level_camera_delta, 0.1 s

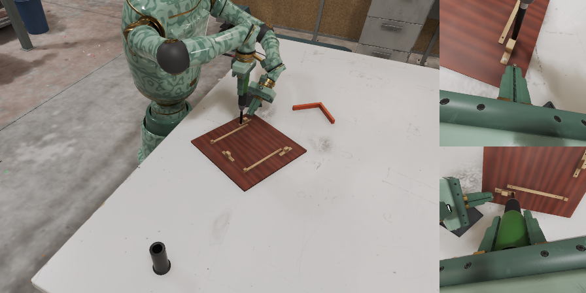R 88 617 987, 0 100 0, -45 0 -90, 36. L 131 769 1046, -47 70 -53, -75 0 66, 2. Base. Camera 792, 0 68 74, 100 0 0

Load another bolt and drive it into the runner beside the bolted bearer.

R500504500501500500464 L500504500501500499498 B500500500
